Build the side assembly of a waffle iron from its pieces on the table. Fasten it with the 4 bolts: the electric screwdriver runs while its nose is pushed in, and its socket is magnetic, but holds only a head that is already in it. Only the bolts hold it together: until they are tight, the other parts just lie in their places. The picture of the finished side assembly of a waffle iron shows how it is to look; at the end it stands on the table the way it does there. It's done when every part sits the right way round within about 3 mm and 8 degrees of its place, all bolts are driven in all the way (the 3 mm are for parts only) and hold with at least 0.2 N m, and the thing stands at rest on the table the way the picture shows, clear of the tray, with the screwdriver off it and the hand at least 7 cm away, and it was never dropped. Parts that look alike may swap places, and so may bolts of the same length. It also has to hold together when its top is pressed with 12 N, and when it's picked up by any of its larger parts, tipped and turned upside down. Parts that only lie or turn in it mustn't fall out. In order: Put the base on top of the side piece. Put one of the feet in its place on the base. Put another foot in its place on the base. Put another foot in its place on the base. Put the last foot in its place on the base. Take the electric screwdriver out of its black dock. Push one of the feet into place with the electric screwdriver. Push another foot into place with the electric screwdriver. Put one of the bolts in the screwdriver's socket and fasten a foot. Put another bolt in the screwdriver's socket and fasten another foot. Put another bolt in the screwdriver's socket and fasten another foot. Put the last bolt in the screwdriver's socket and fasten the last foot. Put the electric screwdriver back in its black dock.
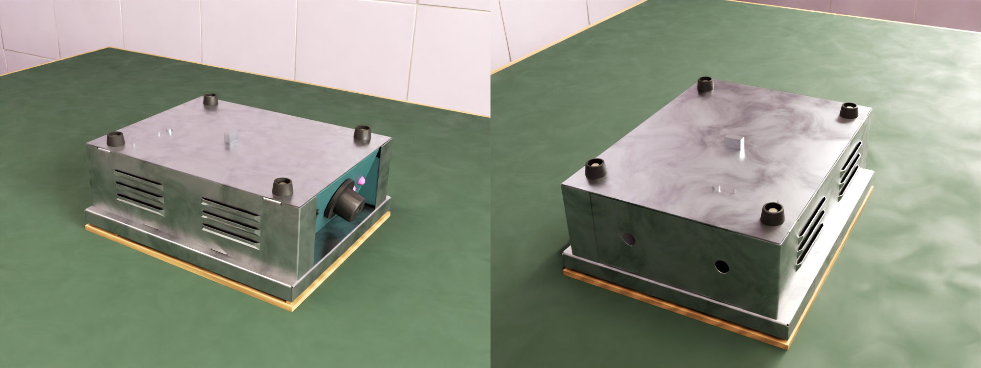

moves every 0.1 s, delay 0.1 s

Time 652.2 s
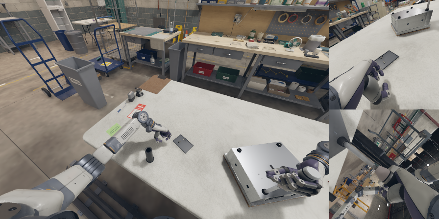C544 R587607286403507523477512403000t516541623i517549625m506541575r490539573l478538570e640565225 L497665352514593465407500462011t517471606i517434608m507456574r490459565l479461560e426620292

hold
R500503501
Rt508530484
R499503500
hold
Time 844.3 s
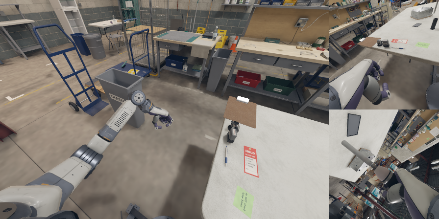C544 R672600219560506420579511560000t516541623i517549625m506541575r490540573l478538570e583615177 L497630352514593466407500462012t517472606i517434608m506456574r490460566l478461560e423614299

R491517486500508501500
R495510493
R498505497501502500500
R499500500
hold
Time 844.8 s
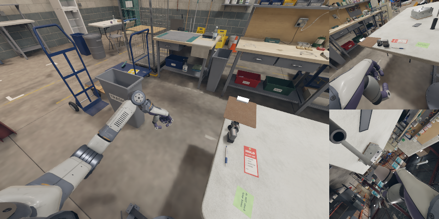C544 R669606214552506415585512552000t516541623i517549625m506541575r490540573l478538570e580616177 L497630352514593466407500462012t517472606i517434608m506456574r490460566l478461560e423614299

hold
hold
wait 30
R500502500
R501508500
R502517499501500500500
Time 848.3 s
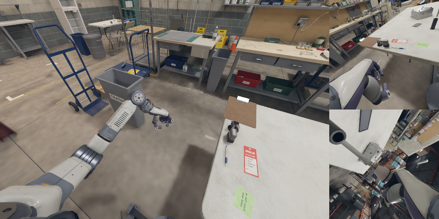C544 R669607214551506414585511552000t516541623i517549625m506541575r490540573l478538570e580617177 L497630352514593466407500462012t517472606i517434608m506456574r490460566l478461560e423614299

R503525498
R503531498e491503499
R502533499
R501532499
R500530500
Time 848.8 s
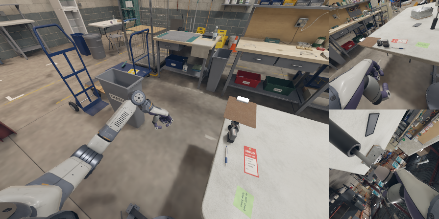C544 R670621213551506414585511552000t516541623i517549625m506541575r490540573l478538570e575618178 L497630352514593466407500462012t517472606i517434608m506456574r490460566l478461560e423614299

R499526500
R499519500
R500512500
R500506500
hold
